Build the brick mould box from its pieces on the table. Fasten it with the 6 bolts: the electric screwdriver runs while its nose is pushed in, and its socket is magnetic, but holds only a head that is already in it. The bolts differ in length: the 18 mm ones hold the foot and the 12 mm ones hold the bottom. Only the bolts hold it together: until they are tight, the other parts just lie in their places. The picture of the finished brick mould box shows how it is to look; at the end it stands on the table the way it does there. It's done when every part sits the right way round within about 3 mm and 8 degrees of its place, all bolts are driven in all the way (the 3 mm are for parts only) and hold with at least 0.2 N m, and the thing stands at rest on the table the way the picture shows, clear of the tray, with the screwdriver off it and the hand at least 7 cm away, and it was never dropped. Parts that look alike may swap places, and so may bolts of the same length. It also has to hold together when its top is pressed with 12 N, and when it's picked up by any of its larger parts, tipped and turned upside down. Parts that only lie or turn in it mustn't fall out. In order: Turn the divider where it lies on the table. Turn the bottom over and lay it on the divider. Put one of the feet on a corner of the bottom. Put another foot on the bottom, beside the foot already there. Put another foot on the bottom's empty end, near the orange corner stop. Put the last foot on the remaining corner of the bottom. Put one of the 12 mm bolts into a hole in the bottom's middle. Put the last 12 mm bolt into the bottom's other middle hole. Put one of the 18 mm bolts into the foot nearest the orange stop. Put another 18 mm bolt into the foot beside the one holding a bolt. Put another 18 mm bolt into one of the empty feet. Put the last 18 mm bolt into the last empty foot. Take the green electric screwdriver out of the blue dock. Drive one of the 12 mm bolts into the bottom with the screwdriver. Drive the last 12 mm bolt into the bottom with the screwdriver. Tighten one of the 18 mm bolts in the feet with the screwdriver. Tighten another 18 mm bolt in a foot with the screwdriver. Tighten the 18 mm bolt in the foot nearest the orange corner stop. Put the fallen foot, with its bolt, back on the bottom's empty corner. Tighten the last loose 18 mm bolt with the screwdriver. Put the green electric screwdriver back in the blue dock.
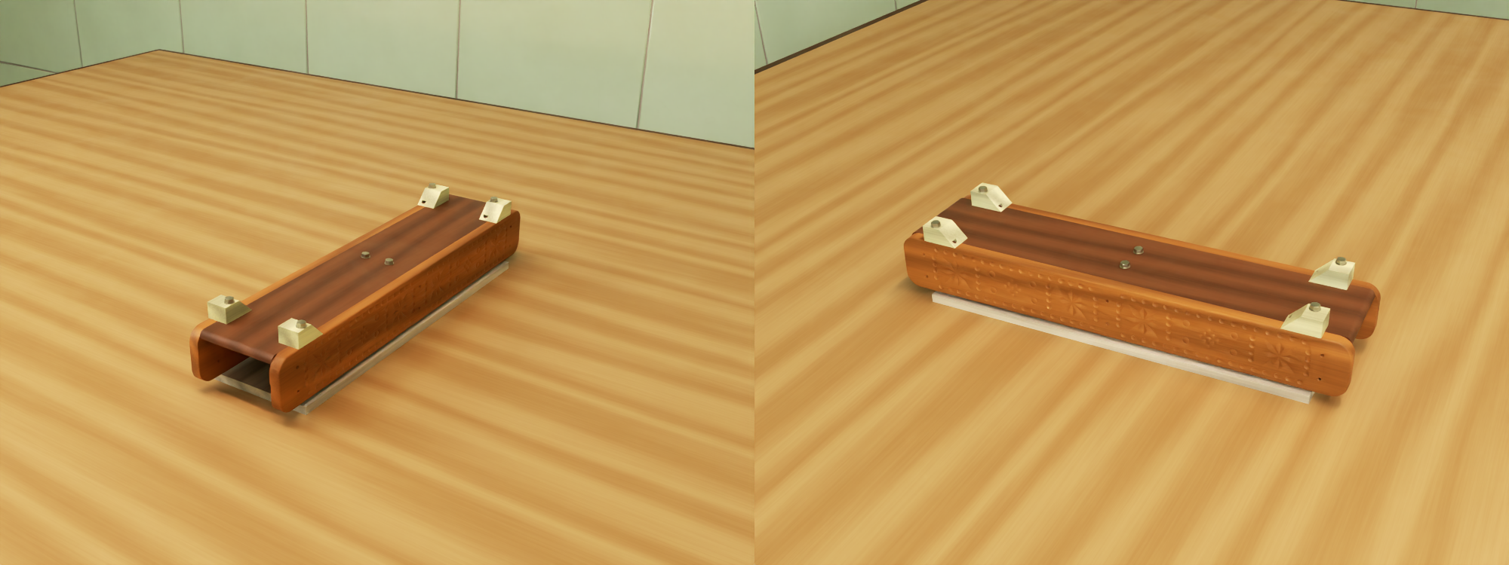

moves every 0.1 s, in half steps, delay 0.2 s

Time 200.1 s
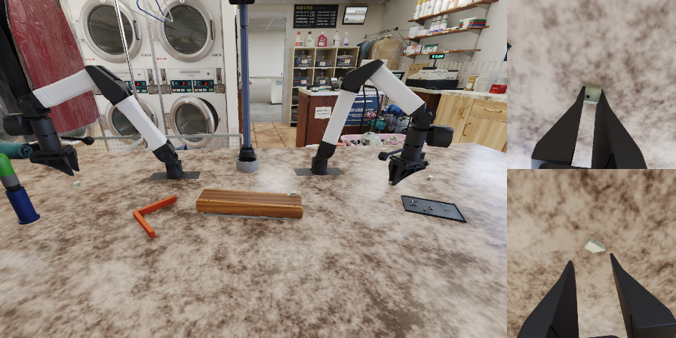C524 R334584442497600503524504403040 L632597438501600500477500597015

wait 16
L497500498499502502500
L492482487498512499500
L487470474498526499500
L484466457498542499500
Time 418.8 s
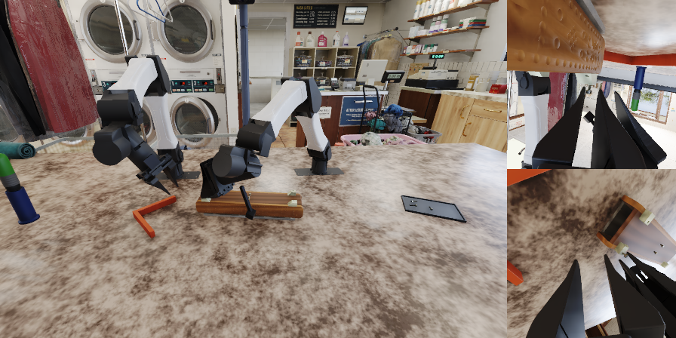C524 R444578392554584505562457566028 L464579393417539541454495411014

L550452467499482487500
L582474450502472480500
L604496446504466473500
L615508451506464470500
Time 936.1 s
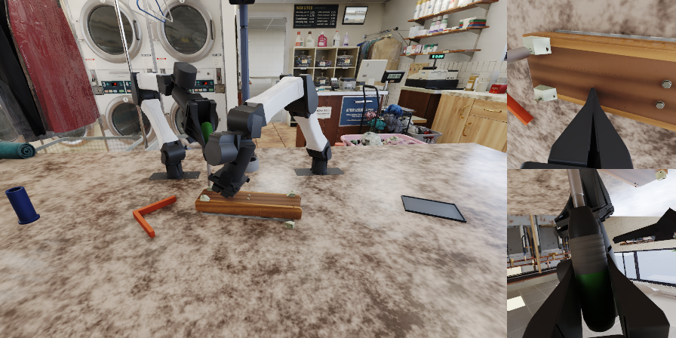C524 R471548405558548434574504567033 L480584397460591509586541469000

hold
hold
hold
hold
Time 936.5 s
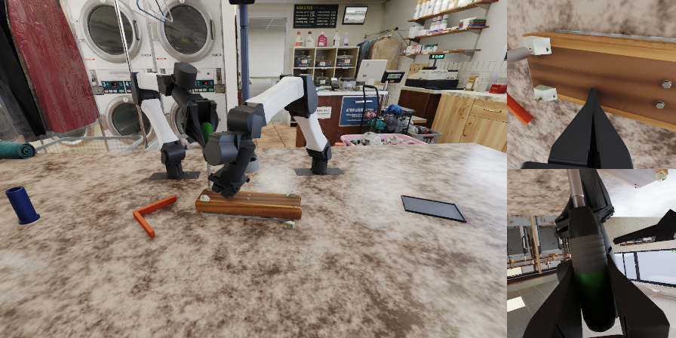C524 R471548405557548434574504567033 L480584397460591509586541469000

hold
hold
R472582529
hold
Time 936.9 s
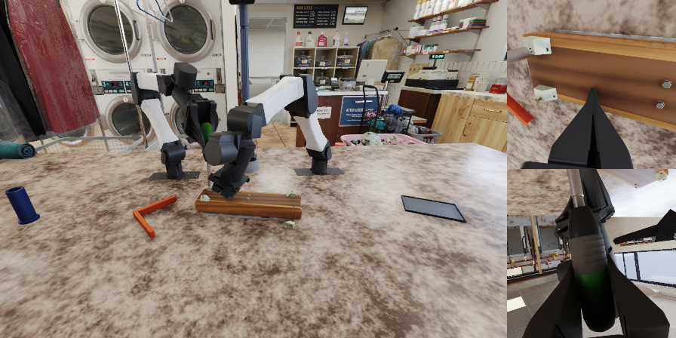C524 R471548405557548434574504567033 L480584397460591509586541469000

R472582534528500519500
hold
R470584533
R470584533528500519500
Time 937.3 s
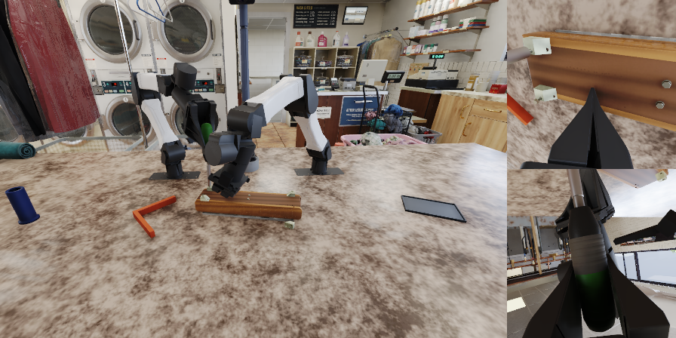C524 R470548405558548434574503567033 L480584397460591509586541469000

R470586533
R470588533530500521500
R470586533530502521500
R469586534530502521500
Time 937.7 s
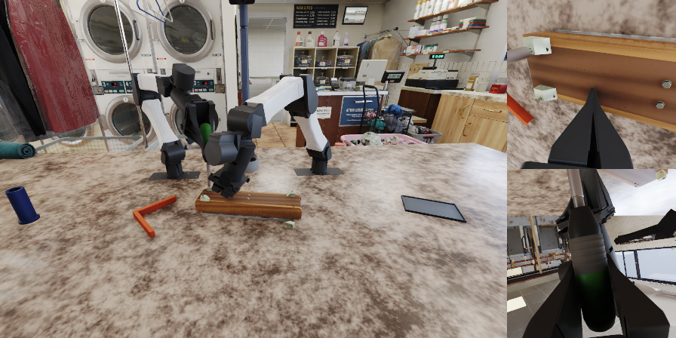C524 R470548405558547434574503567033 L480584397460591509586541469000

R469586534530500521500
R469588534530500521500
R469588534530500521500
R469588534530500521500
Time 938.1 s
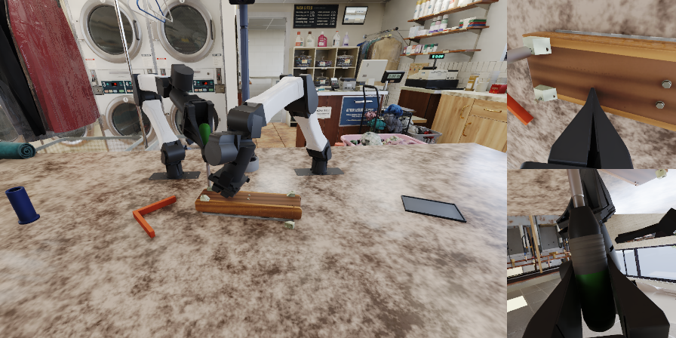C524 R469548405559546433574502567033 L480584397460591509586541469000

hold
R473588535
R473586535
hold
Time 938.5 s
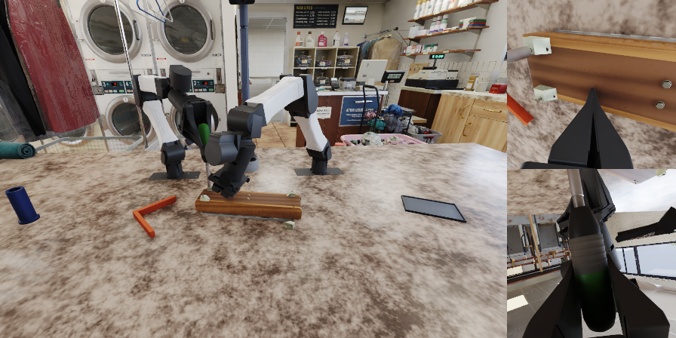C524 R469549405560545434574501567033 L480584397460591509586541469000

hold
R473586535
hold
R472588534
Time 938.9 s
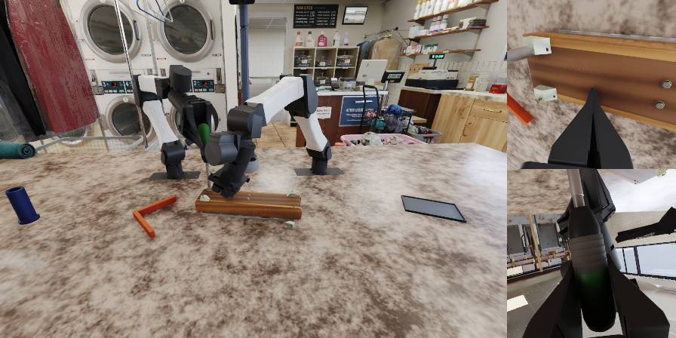C524 R469549405560545434574501567033 L480584397460591509586541469000

R473588535
hold
hold
hold
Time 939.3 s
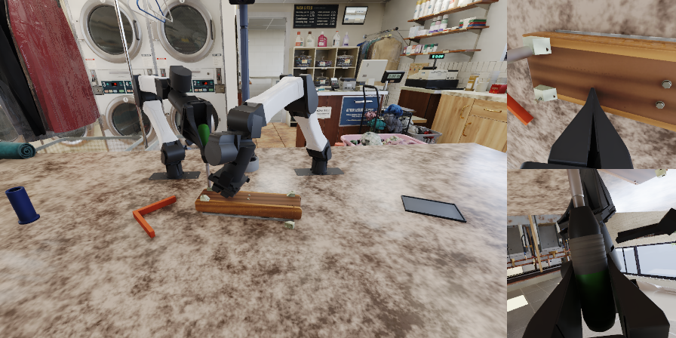C524 R469549405560545434574501567033 L480584397460591509586541469000

hold
R472588534
hold
hold
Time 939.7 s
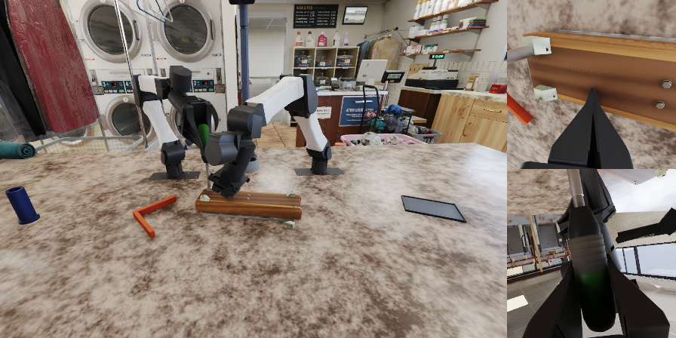C524 R469549405560545433574501567033 L480584397460591509586541469000

hold
hold
R473588535
hold
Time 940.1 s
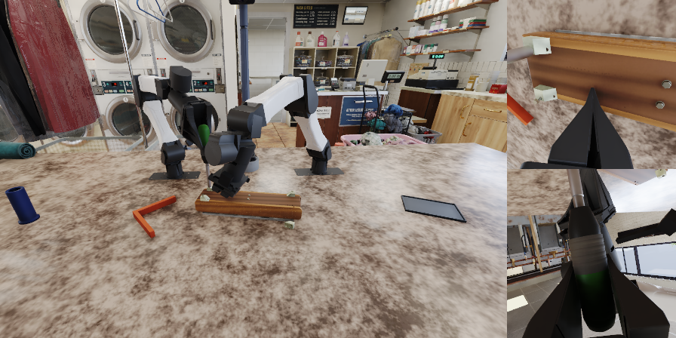C524 R469549405560545433574501567033 L480584397460591509586541469000

hold
hold
hold
hold
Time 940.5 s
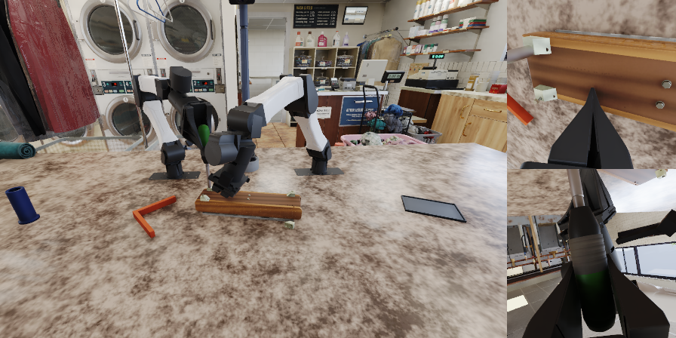C524 R469549405560545434574501567033 L480584397460591509586541469000

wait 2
R475576532527502521500
R481554523520502517500
R487532515514500512500
R495510507507500505500
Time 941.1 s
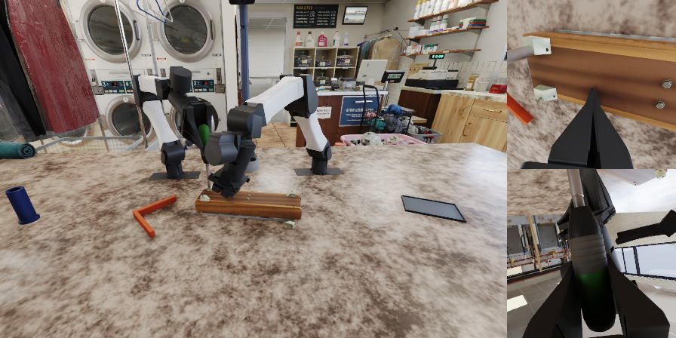C524 R469549405560545433574501567033 L480584397460591509586541469000

R502490501500500500500
R506468495492500494500
R508448489488500489500
R509438487485500487500
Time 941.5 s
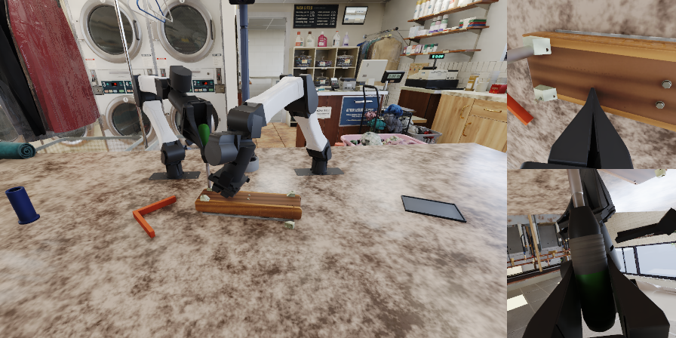C524 R469548405560543433574501567033 L480584397460591509586541469000

R509426487481500485500
R511418488480500483500
R512412489478498482500
R512414486
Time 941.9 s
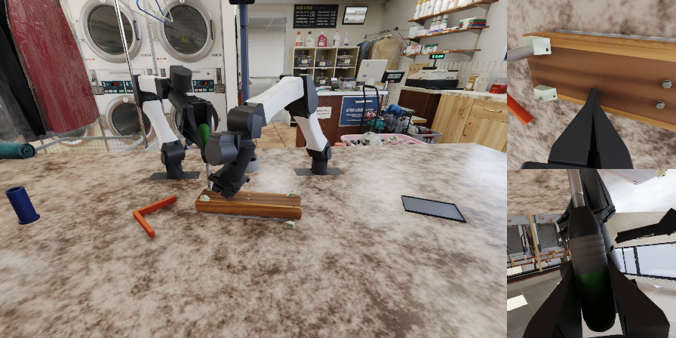C524 R469548405560543433574501567033 L480584397460591509586541469000

hold
hold
hold
hold
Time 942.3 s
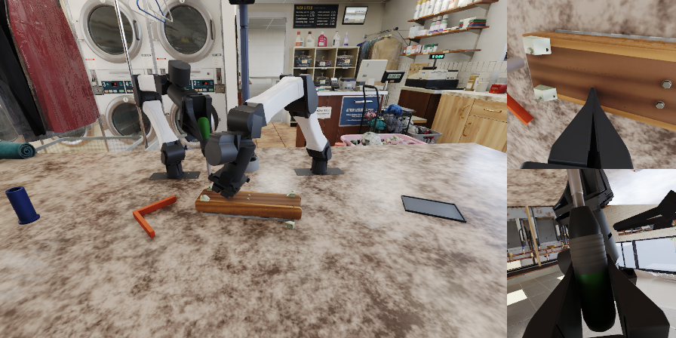C524 R469543405561540432574501567033 L480584397460591509586541469000

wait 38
R507450490485500487500
R503444482488502486500
R497438473491506484500
R487430452489510480500
R481428433487514476500
R476446430489514478500
